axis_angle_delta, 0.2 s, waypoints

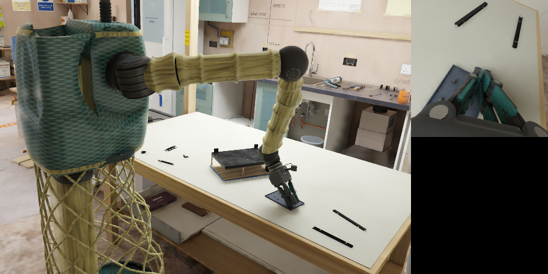R 661 -471 32, 16 -58 -80, -96 -27 0, 6. Base. Camera -456 -1370 800, 55 76 -34, 82 -57 4

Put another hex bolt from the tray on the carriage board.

position: 0.0 0.0 0.0; rotation: 0.92 -0.11 0.39 0.1; gripper: 0.7
base: 0.0 0.0 0.0
